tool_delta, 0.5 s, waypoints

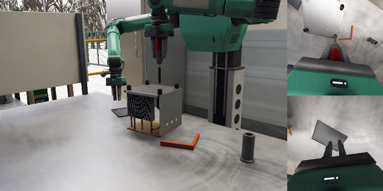R -159 358 1416, 3 99 -11, -87 8 49, 20. L 61 90 1049, 0 100 0, 82 0 -58, 34. Camera 438, -1 24 97, 100 3 0

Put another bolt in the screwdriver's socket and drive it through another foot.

R478524548491491512500 L500500499500500500490
